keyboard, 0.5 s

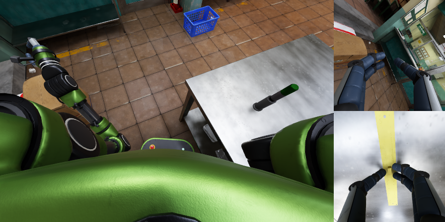R 927 538 63, 0 100 0, -36 0 93, 13, tips 0 -16 145, 12 15 146, -12 14 147. L -572 368 414, -83 17 53, 24 -75 62, 19, tips 0 19 145, 12 -18 147, -12 -18 147. Base. Camera 1319, 0 93 36, 100 0 0

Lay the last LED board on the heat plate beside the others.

R> d1 f5 w1 x1
